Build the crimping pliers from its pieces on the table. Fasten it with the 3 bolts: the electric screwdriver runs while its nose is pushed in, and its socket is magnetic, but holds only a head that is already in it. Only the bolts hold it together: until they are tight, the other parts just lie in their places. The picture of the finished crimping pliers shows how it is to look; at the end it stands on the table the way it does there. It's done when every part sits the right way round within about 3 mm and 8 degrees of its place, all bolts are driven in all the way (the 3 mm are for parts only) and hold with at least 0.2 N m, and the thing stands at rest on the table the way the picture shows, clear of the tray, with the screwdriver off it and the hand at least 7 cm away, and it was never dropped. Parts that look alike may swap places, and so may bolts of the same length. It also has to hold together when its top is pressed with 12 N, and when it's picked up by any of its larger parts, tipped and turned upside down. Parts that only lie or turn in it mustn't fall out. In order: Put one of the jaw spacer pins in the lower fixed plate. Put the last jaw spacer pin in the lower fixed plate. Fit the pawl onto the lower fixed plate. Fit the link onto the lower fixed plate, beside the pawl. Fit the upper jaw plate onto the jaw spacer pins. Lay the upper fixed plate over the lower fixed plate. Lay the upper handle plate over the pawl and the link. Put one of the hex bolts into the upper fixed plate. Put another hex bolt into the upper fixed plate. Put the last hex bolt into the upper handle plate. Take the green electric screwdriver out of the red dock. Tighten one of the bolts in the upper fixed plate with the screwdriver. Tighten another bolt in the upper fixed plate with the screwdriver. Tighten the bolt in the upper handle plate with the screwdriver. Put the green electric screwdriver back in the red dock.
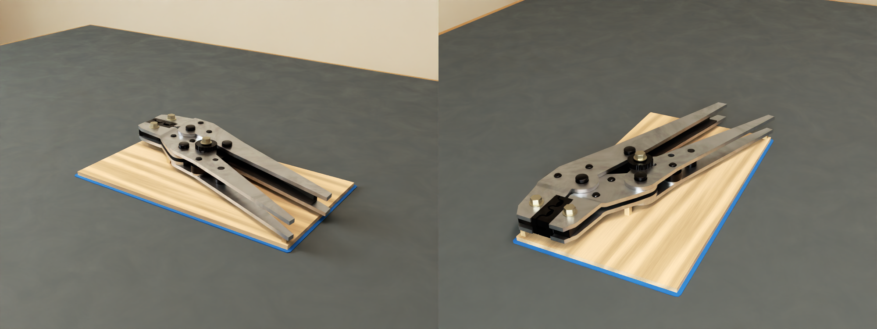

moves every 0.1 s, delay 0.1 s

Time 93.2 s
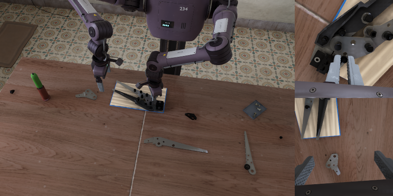C554 R455734441501600500485500401110e419648504 L514782450500600499469501595012e577676436

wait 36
L501500501
L502501501
L502501502
L502502502500499500500
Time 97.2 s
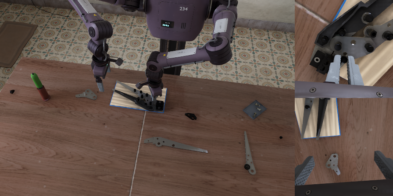C554 R455734441501600500484501401110e419648504 L514783450500600499469501595012e577676436

L501503502
L501504502
L501504502
L501504501
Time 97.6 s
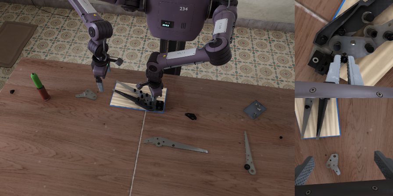C554 R455734441501600500484501401110e419648504 L515784451500600499468501595012e577678436

L502505501
L502505501
L501504501
L500502501
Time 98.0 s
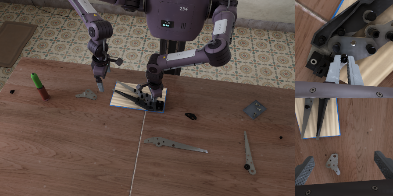C554 R455734441501600500484501401110e419648504 L515787451500600500468501595012e576679436

L500501501
L501501501
L502501501
L502501501
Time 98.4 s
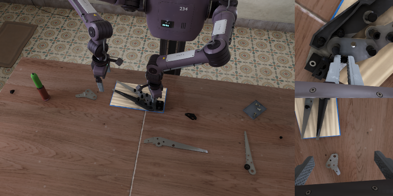C554 R455734441501600500484500401110e419648504 L515788451500600499468501595012e576680436

L501502501
hold
L501502500
L501503500
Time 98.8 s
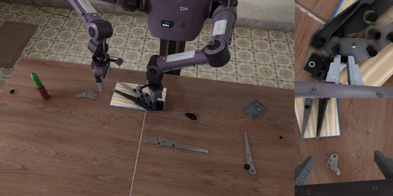C554 R455734441501600500484500401110e419648504 L515788451500600499468500595012e576680436

L501502500
L501499501
hold
hold
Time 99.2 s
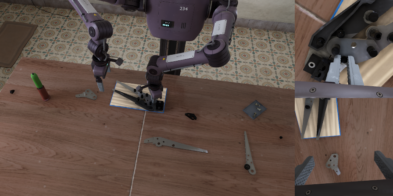C554 R455734441501600500484500401110e419648504 L515789451500600499468501595012e576680436

hold
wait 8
L501500500500500500515
L501499500500500500505
L501499501
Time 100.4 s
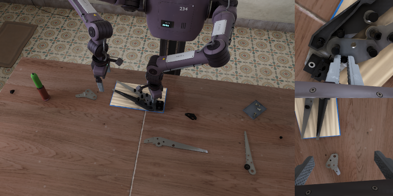C554 R455734441501600500484500401110e419648504 L515789451500600500468500595012e576680436

L501498501
L502496499
L502491499
L501486501
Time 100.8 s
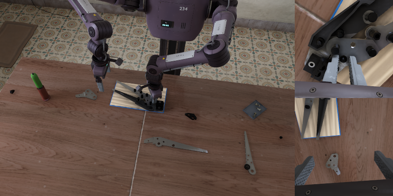C554 R455734441501600500484501401110e419648504 L514787451500600500468500595017e576679436

L501482501
L502480500
L502482501
L502487501
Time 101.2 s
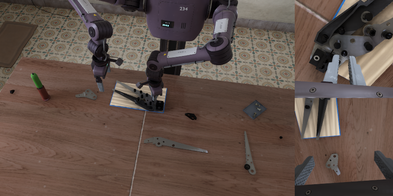C554 R455734441501600500485501401110e419648504 L515780451500600499468501595017e578674436

L502493502
hold
hold
hold
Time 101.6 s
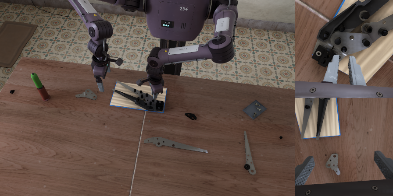C554 R455734441501600500484501401110e419648504 L515777451500600500468500595017e579674436

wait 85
L502499500500500500510
L507498499500498500500
L515496497500496500500
L526494494500493500500
L536492492500489500500
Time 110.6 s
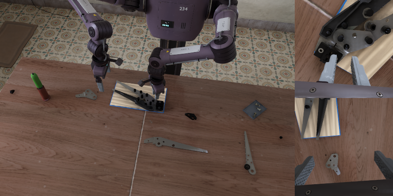C554 R454734441501600500484501401110e419648504 L519776450500600500464500593027e585672435

L542491490500486500500
L545489487500485500500
L548487485500485500500
L549487484500484500500e552489509
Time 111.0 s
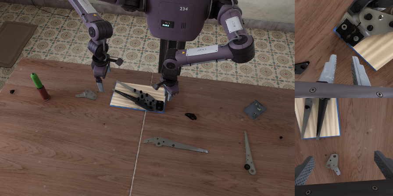C554 R455734441501600500485501401110e419648504 L538772444500600500445500583027e606669435

L549487485500484500500
L548487485500485500500
L550491484500484500500
L551494483500484500500
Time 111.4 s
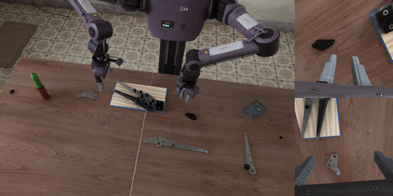C554 R455734441501600500485501401110e419649504 L560766436500600500426500567027e630666442

L551496483500484499500e540498525
L550497483500484499500
L549498485500484500500
L551499487500484500500
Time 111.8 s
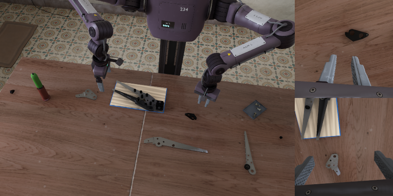C554 R455733441501600500484501401110e419649504 L582765428500600500412500547027e647667455

L551500487500484500500e526504527
L548500487500484499500
L548499485500484499500
L549499484500484500500
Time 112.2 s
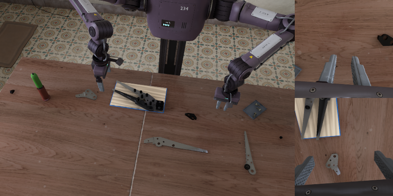C554 R455733441501600500484500401110e419648504 L604765422500600500403500523027e658669467

L549499484499484500500
L549500485499484499500
L549501486500484499500
L549501486500484500500
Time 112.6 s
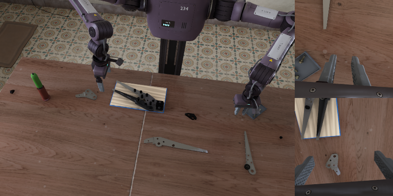C554 R455733441501600500484500401110e419648504 L626765414500600500400500498027e663672475

L549502486500484500500
L549503486500484499500e499498498
L551504484499484499500
L552505483499484499500
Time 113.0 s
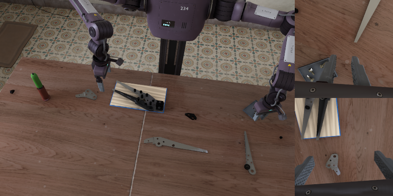C554 R455733441501600500484500401110e419648504 L649766407500600500404500474027e663673475

L551508486500484499500
L549508488500484500500
L543509489499486500500
L535511490499488499500
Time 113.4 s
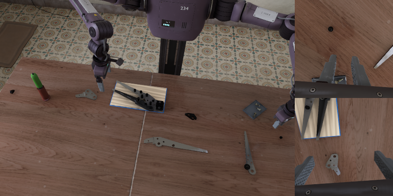C554 R455733441500600500484500401110e419648504 L671770401499600500413500451027e660674469

L524514492500492499500
L514515495500495499500
L506512498
L501508500
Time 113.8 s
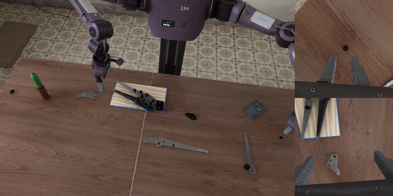C554 R455733441500600500484501401110e419648504 L681777397500600500419500441027e655679462

L499504501
hold
hold
hold
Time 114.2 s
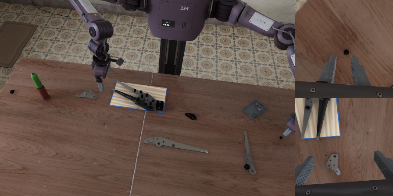C554 R455733441501600500484501401110e419648504 L681779397500600500419500441027e654679461

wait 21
L499501502
L499504502
L498510502
L495516501
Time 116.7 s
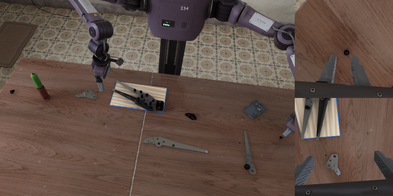C554 R455733441501600500484500401110e419648504 L681781397500600500419500441027e654681461

L494519501
L495518501
L497514501
L498510501
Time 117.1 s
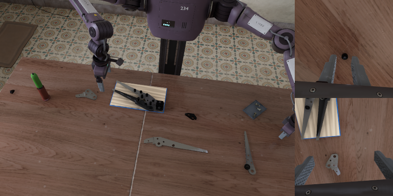C554 R455733441501600500484501401110e419648504 L679789397500600500419500441027e652685459

L498506502
L499503501
hold
hold
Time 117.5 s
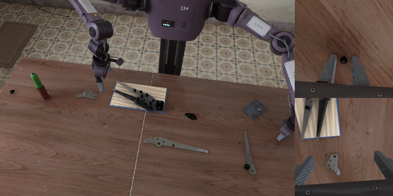C554 R455733441500600500484500401110e419648504 L679792397500600500419500441027e651686458

L499499501500500500473
hold
L499499502
hold
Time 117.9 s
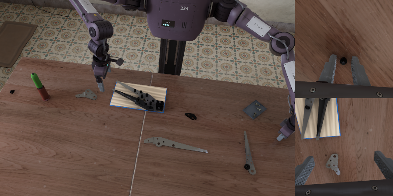C554 R455733441501600500484500401110e419648504 L679793397500600500419500441026e651686458

hold
hold
hold
L499497501
L499496501
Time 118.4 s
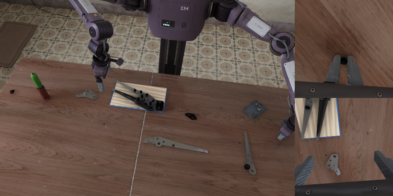C554 R455733441500600500484501401110e419648504 L679792397500600500419500441012e651686458

L499492502
L498486502
L498482501
L499480502
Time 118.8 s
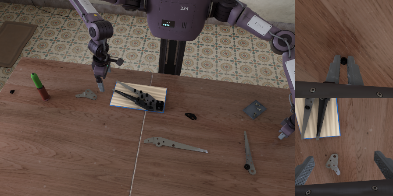C554 R455733441500600500484501401110e419648504 L679788397500600500419500441012e653683460

L499482502
L500486502
L500492502
L499496501
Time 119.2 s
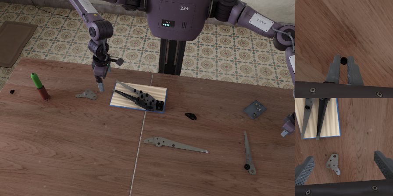C554 R455733441501600500484500401110e419648504 L679782397500600500419500441012e655680462

hold
hold
hold
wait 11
B499497500
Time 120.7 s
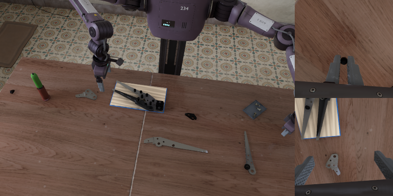C554 R455733441500600500484501401110e419648504 L679782397500600500419500441012e655680462

B498490500
B496479500
B494467500
B491457500
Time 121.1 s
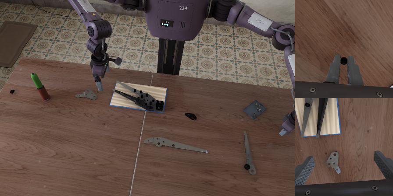C554 R450733443500600501485501401110e411648508 L674782399500600500419500441012e647680465

B490450500
B489444500
B488439500
B487438501
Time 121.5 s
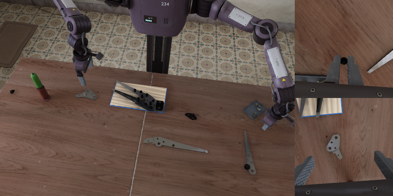C554 R426733451501600500484500401110e387648516 L650781407500600500419500441012e623680473

B487438501
B488440500
B489444500
B490450500
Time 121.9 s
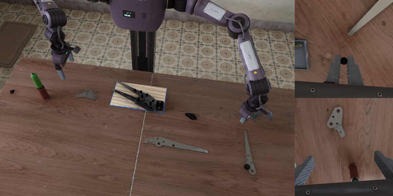C554 R400733461501600500485500401110e362648525 L624781417500600500419500441012e597680483

B491458500
B493468500
B496478500
B498489500
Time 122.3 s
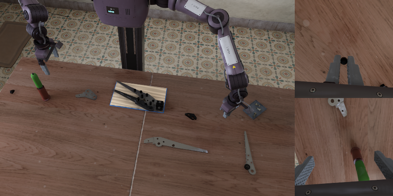C554 R383734467501600500485500401110e347648530 L607781424501600500419501441012e583680488

hold
hold
hold
hold
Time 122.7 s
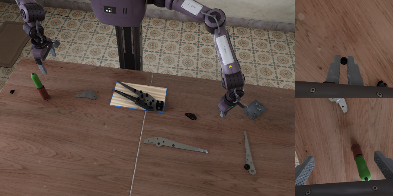C554 R383733467500600501485501401110e347648530 L607782424500600500419500441012e582680488

hold
hold
hold
hold
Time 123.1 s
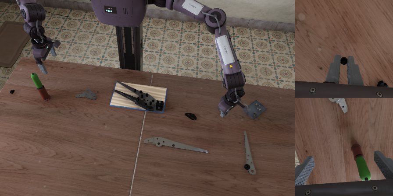C554 R382733468501600500485500401110e347648531 L606781424500600500419500441012e582680488

hold
hold
hold
hold
hold
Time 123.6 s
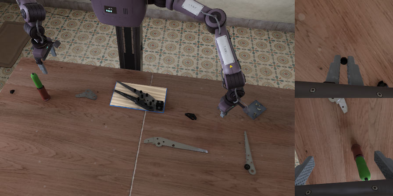C554 R383733467500600500485501401110e347648531 L606782424500600500419500441012e582680488

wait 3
L498498501
L494496502
L487493503
L477488506
L469482509
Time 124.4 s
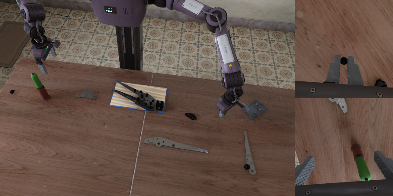C554 R383733467500600500485501401110e347648531 L603780425500600500419500441012e585678492

L462477511
L458476512
L456478512
L456481512
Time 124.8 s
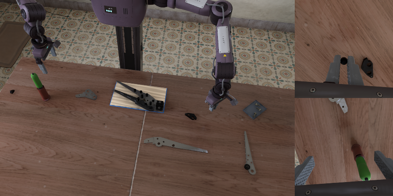C554 R383733468501600500485501401110e347648531 L586770429501600499419500441012e590675500

L455486512
L453491513
L451494514e496496493
L451496515
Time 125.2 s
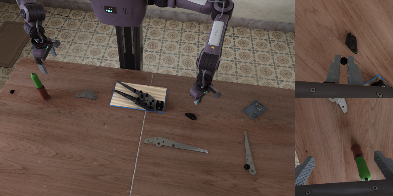C554 R383733467500600500485501401110e347648530 L562765435501600500419500441012e590674500

L451498515
L452500515
L452503514e488498481
L452507515
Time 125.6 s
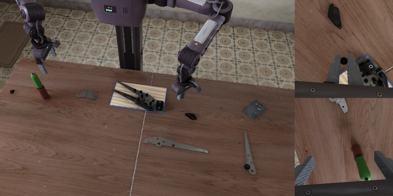C554 R382733467501600500485501401110e347647530 L543765441500600500419500441012e587674494

L452510515
L453513514e479503474
L454516514
L456517513
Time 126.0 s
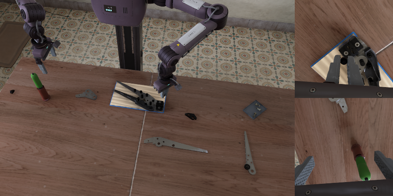C554 R382734467501600500485501401110e347648530 L522770447500600500419500441012e578675484

L465518511
L475518507
L486517505e486506489
Re501502498 L493515504
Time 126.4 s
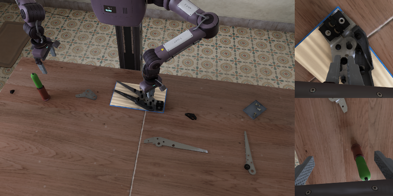C554 R382733467501600500485501401110e347647530 L508779451500600500419500441012e570679476

L498510503e495504496
L501506502
hold
hold
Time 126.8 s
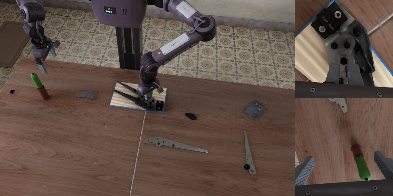C554 R382733467501600500485500401110e347649531 L507783452500600500419500441012e569680475

hold
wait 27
L500500501
L499501501
L499501501
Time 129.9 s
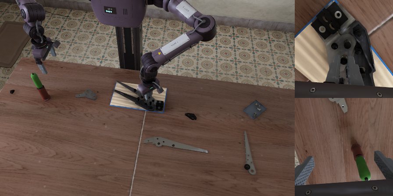C554 R382733467501600500485500401110e347649531 L507783452500600500419500441012e568680475

L498501501
L498502502
L499503502
L500503502
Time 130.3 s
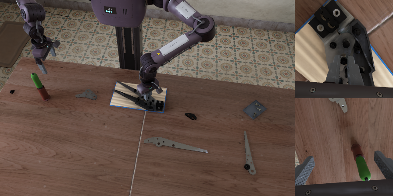C554 R382733467501600500485501401110e347649531 L506784452500600500419500441012e568681475

L501503502
L501503501
L500503500
L500503500
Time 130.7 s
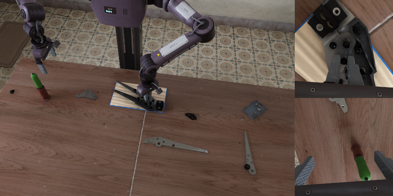C554 R382733467501600500485500401110e347649531 L506786452500600500419500441012e567682474

L500503501
L500502501
L501501501
L501501501
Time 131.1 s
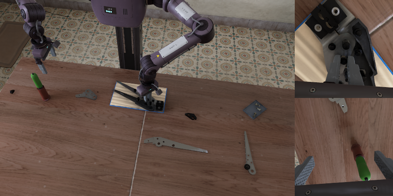C554 R382733467501600500485501401110e347649531 L506787452500600500419500441012e567682474

L501501501
hold
L501501500
hold
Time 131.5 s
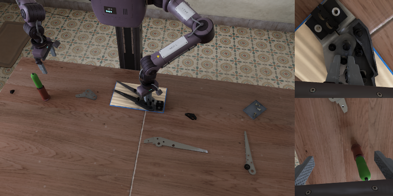C554 R382733467501600500485500401110e347649531 L506787452500600500419500441012e567683474

L500501501
L500502502
L500503502
L500504501
